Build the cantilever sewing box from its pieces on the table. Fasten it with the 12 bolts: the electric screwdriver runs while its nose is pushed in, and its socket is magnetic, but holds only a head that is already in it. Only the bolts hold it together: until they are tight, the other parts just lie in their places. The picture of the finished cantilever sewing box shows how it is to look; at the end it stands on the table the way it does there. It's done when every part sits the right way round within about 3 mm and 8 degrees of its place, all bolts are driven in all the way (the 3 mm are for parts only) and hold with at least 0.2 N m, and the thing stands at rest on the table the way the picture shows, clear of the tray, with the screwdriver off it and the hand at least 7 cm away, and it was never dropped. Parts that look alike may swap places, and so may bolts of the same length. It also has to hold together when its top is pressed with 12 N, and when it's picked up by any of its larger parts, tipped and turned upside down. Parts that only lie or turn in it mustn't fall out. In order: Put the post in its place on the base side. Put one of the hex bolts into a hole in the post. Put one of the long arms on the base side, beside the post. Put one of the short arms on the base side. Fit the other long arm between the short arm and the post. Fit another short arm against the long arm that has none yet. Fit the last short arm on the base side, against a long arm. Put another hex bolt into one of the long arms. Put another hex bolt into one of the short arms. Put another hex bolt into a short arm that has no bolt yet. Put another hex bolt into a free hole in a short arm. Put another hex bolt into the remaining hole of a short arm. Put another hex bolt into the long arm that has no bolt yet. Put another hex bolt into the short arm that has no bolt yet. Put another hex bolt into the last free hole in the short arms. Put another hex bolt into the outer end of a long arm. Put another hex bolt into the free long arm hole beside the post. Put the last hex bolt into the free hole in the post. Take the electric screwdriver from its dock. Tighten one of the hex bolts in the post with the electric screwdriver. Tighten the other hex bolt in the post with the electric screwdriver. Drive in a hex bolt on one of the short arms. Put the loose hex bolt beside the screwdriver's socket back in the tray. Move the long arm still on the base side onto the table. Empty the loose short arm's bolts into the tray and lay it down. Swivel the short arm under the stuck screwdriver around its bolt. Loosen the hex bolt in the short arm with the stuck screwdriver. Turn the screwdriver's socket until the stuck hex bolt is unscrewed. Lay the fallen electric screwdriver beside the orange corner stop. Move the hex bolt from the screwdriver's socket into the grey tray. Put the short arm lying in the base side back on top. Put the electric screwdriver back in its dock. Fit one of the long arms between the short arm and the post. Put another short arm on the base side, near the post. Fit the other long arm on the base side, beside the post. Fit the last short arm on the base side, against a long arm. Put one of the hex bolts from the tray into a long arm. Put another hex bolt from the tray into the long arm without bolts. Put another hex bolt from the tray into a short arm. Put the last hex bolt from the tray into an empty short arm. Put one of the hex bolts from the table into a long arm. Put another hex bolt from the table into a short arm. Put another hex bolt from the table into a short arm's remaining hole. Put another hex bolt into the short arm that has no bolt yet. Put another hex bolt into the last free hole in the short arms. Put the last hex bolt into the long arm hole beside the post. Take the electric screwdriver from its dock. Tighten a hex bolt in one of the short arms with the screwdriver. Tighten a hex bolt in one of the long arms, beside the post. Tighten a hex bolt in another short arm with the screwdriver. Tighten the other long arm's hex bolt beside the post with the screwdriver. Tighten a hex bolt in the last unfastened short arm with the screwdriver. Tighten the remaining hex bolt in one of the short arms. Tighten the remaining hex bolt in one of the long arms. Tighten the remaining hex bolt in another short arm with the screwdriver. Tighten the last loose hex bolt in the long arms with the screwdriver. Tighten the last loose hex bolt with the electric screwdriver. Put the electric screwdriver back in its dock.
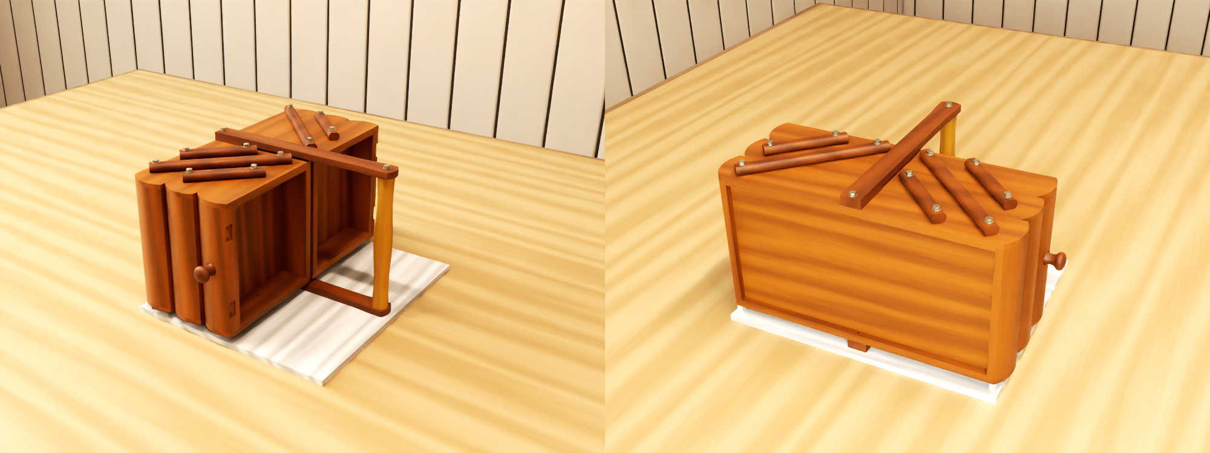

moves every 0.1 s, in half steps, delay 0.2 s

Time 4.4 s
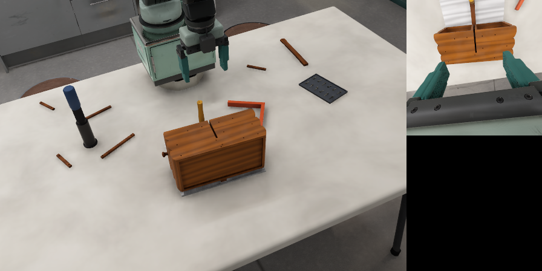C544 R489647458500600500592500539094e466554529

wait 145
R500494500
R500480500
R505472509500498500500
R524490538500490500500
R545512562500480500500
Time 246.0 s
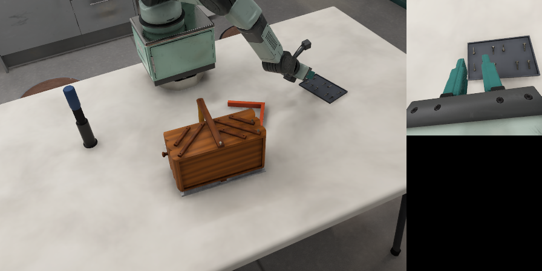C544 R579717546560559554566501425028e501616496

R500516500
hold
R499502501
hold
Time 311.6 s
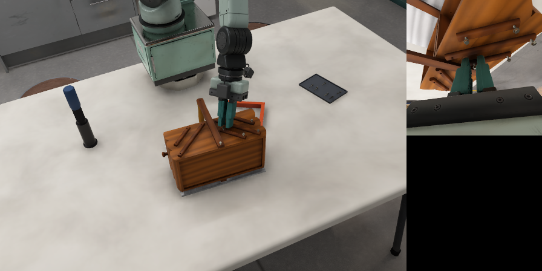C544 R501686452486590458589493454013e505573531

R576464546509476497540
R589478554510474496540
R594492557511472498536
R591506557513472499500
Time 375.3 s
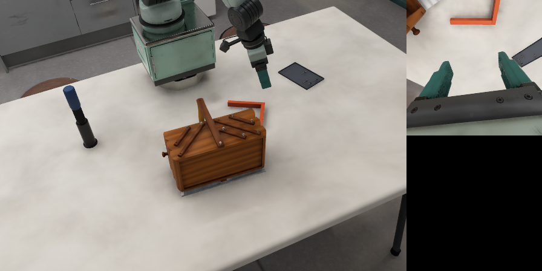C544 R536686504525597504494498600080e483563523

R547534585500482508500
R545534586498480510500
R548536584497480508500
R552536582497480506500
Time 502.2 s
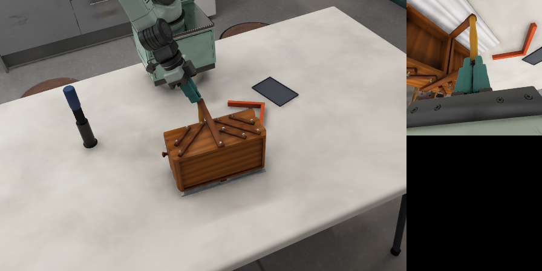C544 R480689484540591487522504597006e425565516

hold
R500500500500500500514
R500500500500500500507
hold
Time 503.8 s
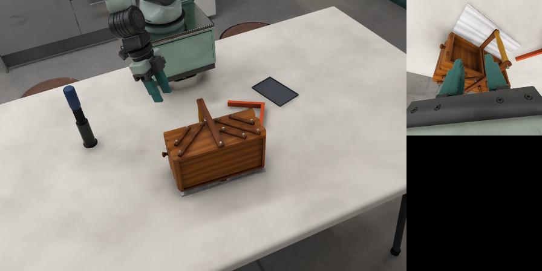C544 R451676474525595482550503586051e428554532

R395476496510530510500
R397476504510530507500
R395476511510530507500
R398476516510532507500
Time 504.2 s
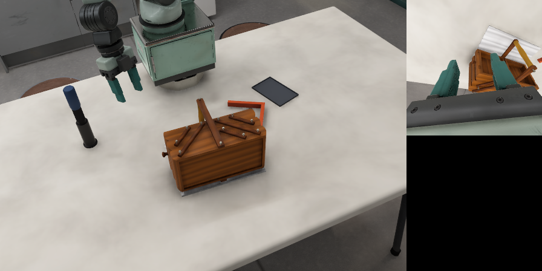C544 R428671472514598484568502573055e428553536

R399474521511532509500
R404478524512532507500
R406482528512532507500
R416488530513530505500
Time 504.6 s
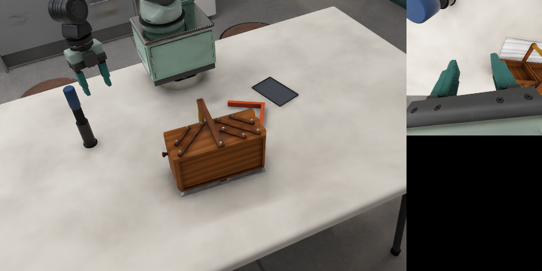C544 R405665476506599489584501555055e426552537

R430496527511528503500
R447504522508522503500
R467508514506512503500
R484508507503506503500
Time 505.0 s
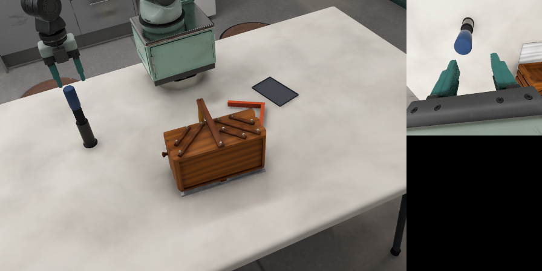C544 R388663482501600497594500535055e423554536

R494504503
hold
R500500500500500500500
hold
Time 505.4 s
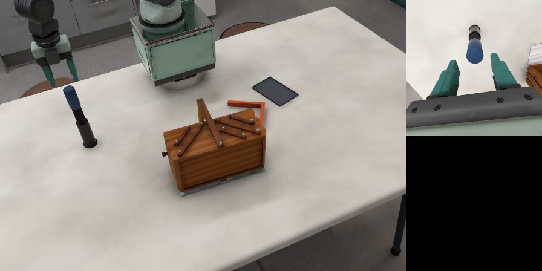C544 R385665483500600499595500531055e422555535

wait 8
R500510500
R501524499
R503544500
R501560501
R501568501
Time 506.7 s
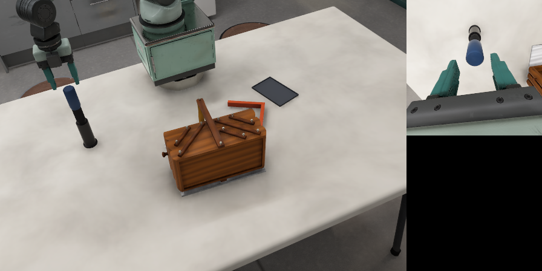C544 R385668483500600499595500531055e421555534

R501568499
R500562500
R500548500
R500536500
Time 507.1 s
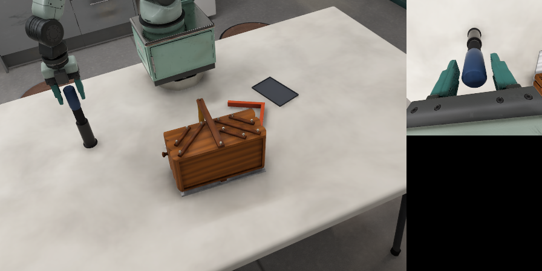C544 R385685483500600499595500531055e415562526

R500524500500500500460
R500514500500500500460
R500504500500500500460
R500500500500500500460
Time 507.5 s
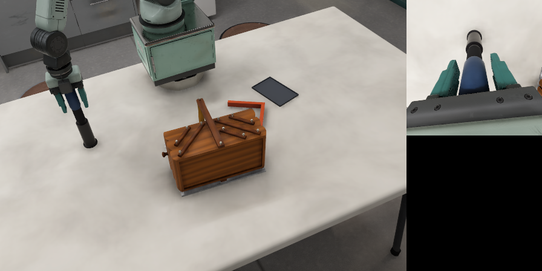C544 R385690483500600499595500531055e413565523

R500500500500500500462
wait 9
R500496500
R500482500
R500460500
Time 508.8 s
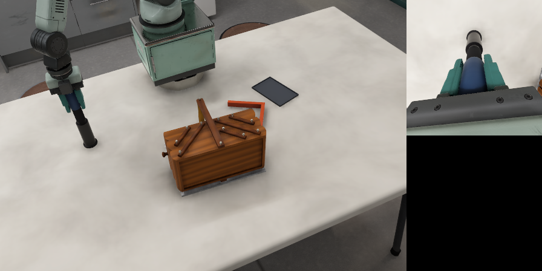C544 R385690483500600499595500531034e413565523

R500436500
R500422500
R503416497
R510414493
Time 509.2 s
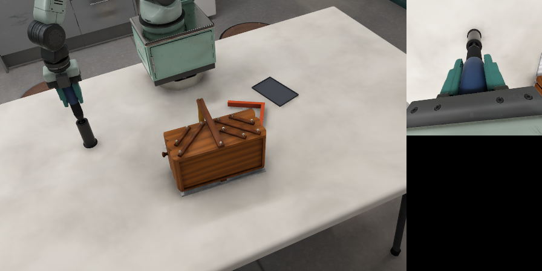C544 R385680483500600499595500531034e418559529

R528418480
R548430469
R565450461
R579464456
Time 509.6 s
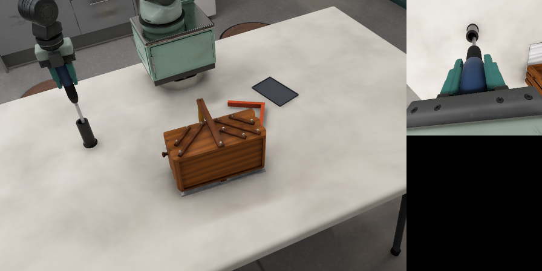C544 R390662480500600499595500531034e426553535

R588470453
R588472459
R592472461
R592474463
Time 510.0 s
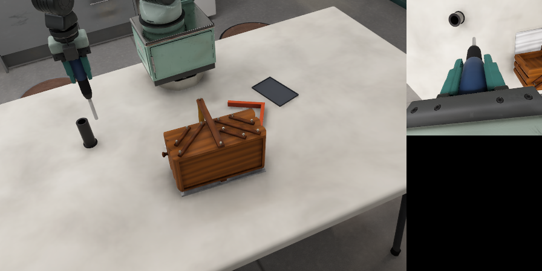C544 R407655471500600499595500531034e434551535

R593474465
R593474465
R592474463
R590474462
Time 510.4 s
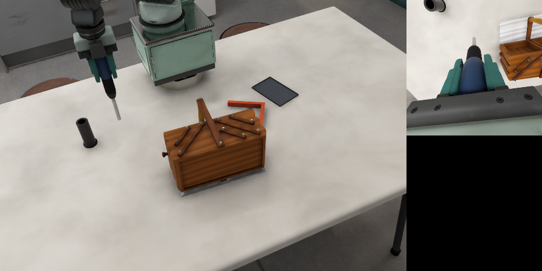C544 R428649464500600499595500531034e441551534

R591476459
R589480458
R591484459
R591488459
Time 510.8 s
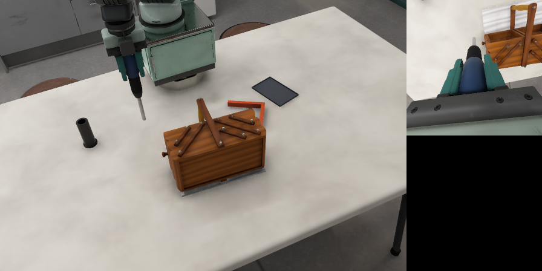C544 R448644455500600499595500531034e447553529

R595492458
R593498456
R592500458500500500500
R591502459
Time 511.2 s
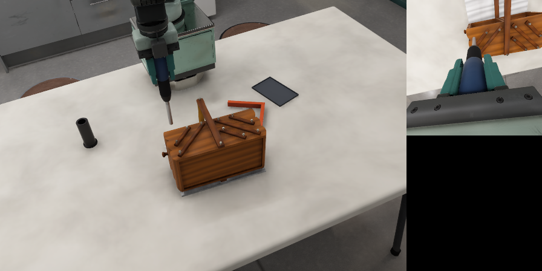C544 R469642446500600500595500531034e454557521

R589506461
R580508463
R569510468
R552514476
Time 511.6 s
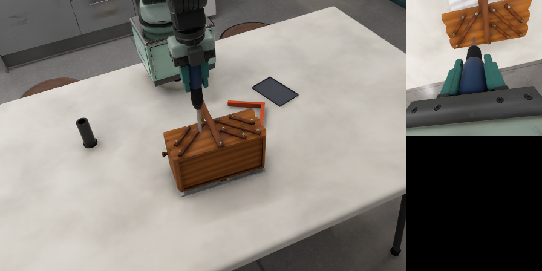C544 R489643438500600500595500531034e463566511

R527518485
R510518493
hold
hold
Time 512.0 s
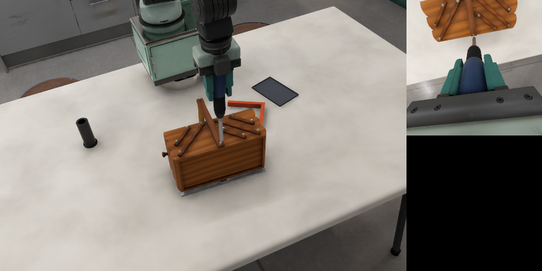C544 R498647433500600500595500531034e467570507

R499498501
hold
hold
hold
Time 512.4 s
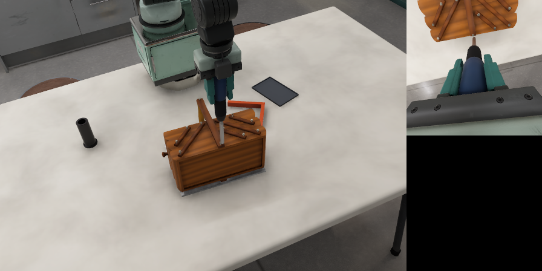C544 R498648433500600500595500531034e467570507

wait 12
R498498504
R497500506
R496500507
R496502507
hold
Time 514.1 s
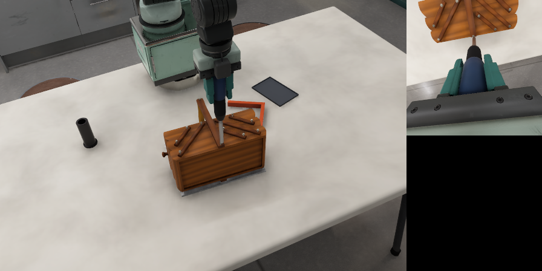C544 R498648434500600500595500531034e466569507

R499500501
hold
hold
hold
hold
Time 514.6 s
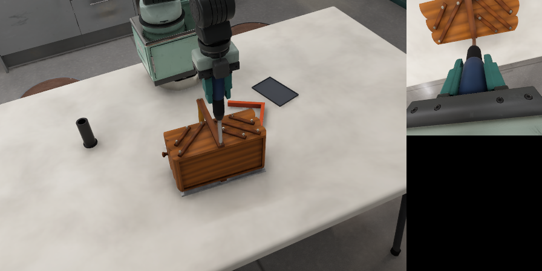C544 R497649435500600500595500531034e466569508

hold
hold
hold
R501498501
hold
R503498503
R501498501499500501500
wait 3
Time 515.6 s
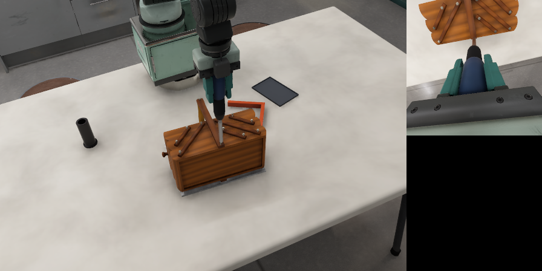C544 R497649435499600499595501531034e466569508

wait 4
R500498500501500501500
hold
hold
R501498499
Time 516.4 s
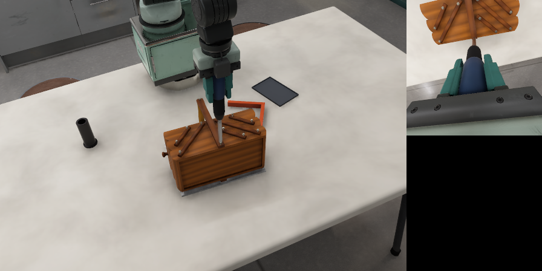C544 R497649435499600500595501531034e467569508

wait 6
R500498503
R501498504499500499500
R500498503
hold
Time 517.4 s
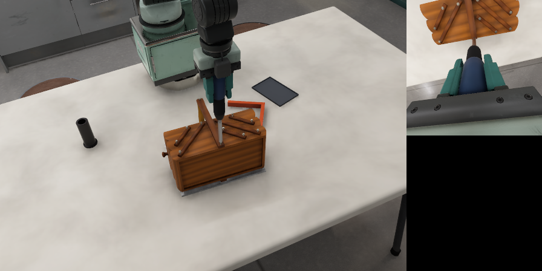C544 R498649436499600500595501531034e467569508

hold
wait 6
R500500500
R500502500
hold
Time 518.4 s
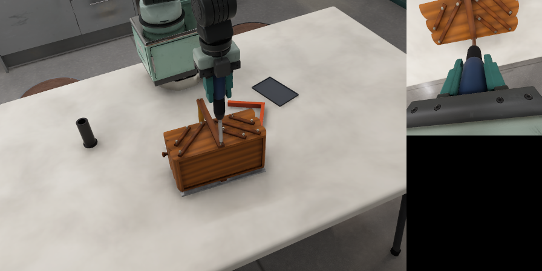C544 R497649436499600499595501531034e466568509

R500500500
R500500500499496501500
R500500500499482501500
R500500500500468500500
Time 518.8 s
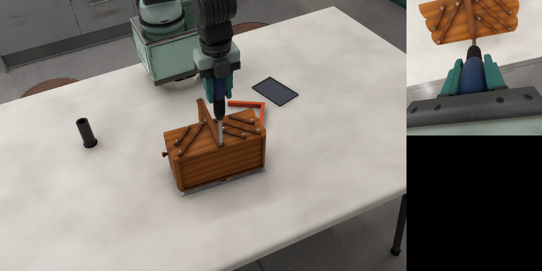C544 R497649436499600499595501531034e466569509

R499500501500462500500
R499500501500462500500
R500500500501462501500
R500500500503470500500
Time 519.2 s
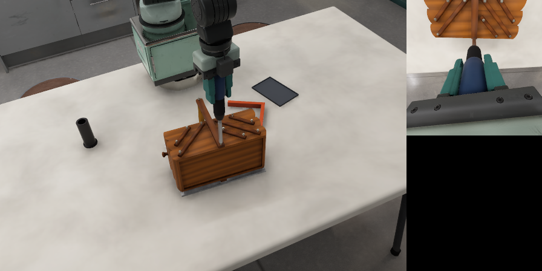C544 R497649436499600498583502555034e465568509

R500500500501498499500
R500500500500524500500
R501502501499536501500
R500502500500540500500
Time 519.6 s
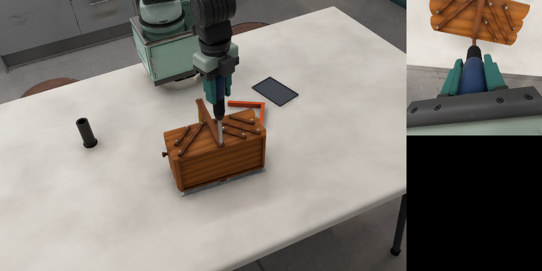C544 R497649436500600499581501559034e464569508

R500502500500538500500
R500502500500534500500
R500502500500522500500
hold
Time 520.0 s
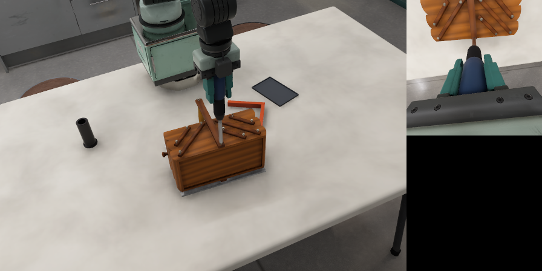C544 R497649436499600498594501534034e466568509

hold
hold
Re518500505
hold
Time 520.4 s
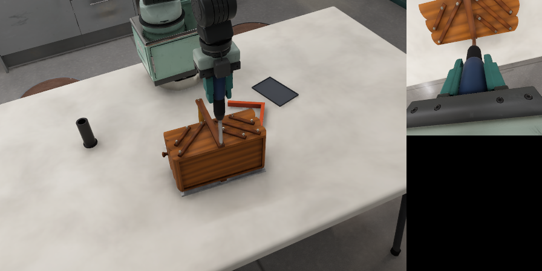C544 R497649436499600499595501530034e467568509

hold
hold
R500500500500512500500
R500500500500528500500
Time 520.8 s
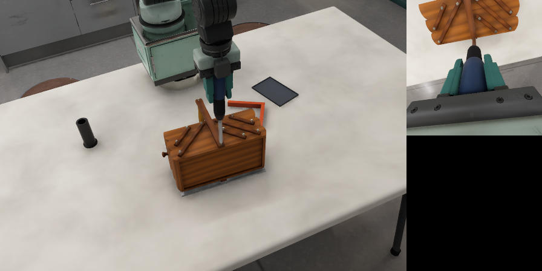C544 R497649436499600499595501530034e469568510

R499500499500536500500
R499500499500538500500
R500500500500538500500
R500500500500538500500
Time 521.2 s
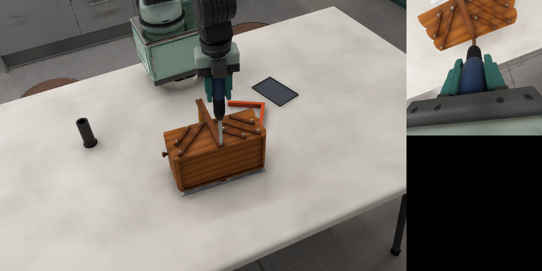C544 R497649436499600499600501506034e470568510

R499500499500538500500
R499500499500536500500
R499500499500512500500
R500500500500480500500
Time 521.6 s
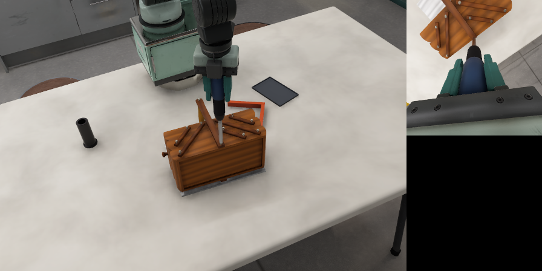C544 R497649435499600499597501477034e472568510

R500500500500464500500
R500500500500462500500
R500500500500462500500
R500500500501462501500
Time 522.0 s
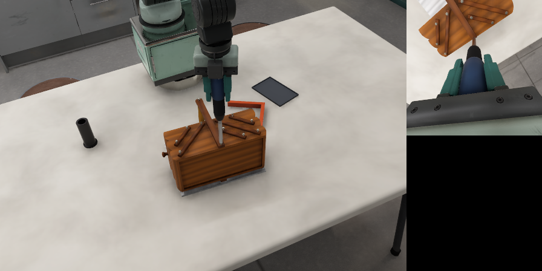C544 R497649435500600499600500498034e471568510

R500500500501462501500
R500500500501464499500
R500500500501476499500
hold
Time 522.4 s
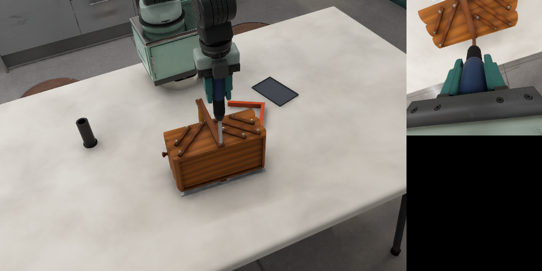C544 R497649435500600499596501527034e469569509

hold
hold
hold
hold
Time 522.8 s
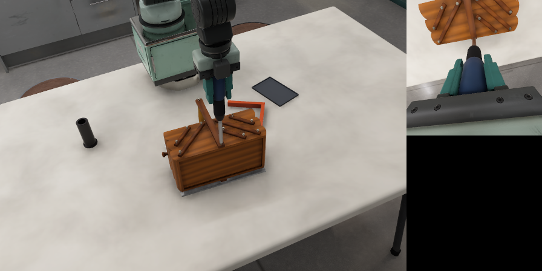C544 R497649435500600500595500531034e469569509

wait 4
R500500500500492500500
R500500500500476500500
R500502500500466500500
R499502501500464500500
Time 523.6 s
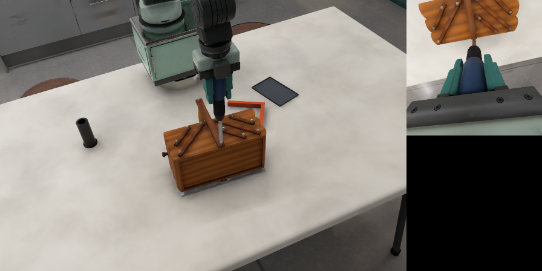C544 R497649435500600500594500535034e468569509

R499502501500462500500
R500502500500462500500
R500502500500462500500
R500502500500462500500
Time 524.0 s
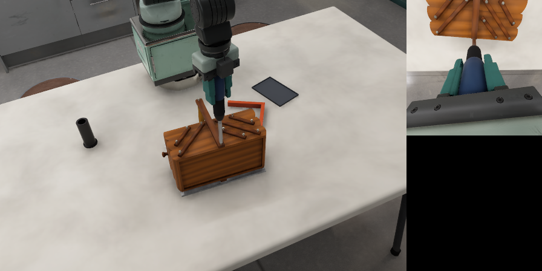C544 R497649436500600499580500560034e466569508

R500502500500478500500
R500502500500508500500
R500502500500530500500
R500502500500538500500
